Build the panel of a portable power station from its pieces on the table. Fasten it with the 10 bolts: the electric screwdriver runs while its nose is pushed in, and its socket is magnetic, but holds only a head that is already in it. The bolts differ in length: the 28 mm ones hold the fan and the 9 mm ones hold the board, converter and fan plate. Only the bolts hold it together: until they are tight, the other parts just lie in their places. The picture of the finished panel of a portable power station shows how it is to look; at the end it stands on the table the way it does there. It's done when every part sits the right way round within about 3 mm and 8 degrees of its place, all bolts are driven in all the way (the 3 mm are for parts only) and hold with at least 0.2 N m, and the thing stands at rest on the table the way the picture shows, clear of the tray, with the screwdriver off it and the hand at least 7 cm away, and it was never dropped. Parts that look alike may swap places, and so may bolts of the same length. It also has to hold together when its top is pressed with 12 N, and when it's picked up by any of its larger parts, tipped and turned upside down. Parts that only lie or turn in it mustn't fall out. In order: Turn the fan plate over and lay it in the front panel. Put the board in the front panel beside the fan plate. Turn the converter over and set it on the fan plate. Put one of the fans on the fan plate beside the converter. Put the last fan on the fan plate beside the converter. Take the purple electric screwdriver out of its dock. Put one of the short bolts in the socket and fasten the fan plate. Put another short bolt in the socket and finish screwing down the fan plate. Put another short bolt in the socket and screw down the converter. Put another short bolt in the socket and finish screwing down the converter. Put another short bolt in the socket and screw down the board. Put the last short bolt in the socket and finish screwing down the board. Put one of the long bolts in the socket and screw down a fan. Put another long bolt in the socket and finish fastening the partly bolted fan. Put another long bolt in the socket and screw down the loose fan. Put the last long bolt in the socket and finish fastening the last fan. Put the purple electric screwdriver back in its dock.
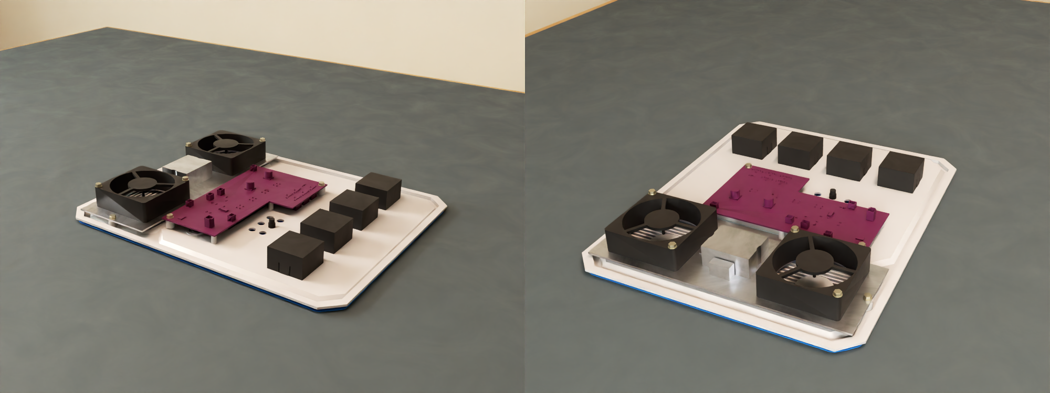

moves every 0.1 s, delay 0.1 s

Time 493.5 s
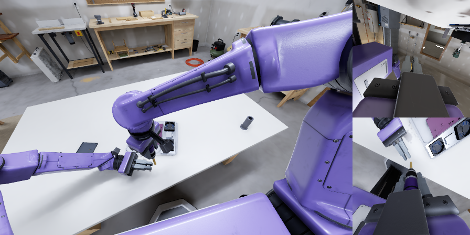C550 R481602296500600500545500589032e554510281 L474639297600497490510502600009e386570266

R512514550e504514525 L473501503516513499500
R514516554 L476501502518514498500
R514516555 L477501501519514498500
R514516554 L478501500518514498500
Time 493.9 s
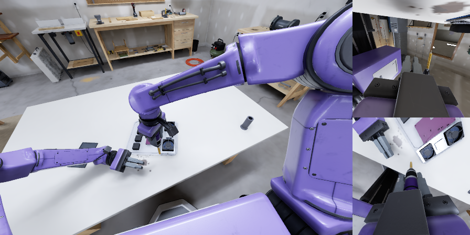C550 R485607312500600500545500589032e555515289 L464639298597499477522486596009e386570265

R513515554 L477502500518514499500
R514516554e503522525 L477502501518514499500
R513517548 L477502501519514498500
R511518539 L477502501518514498500
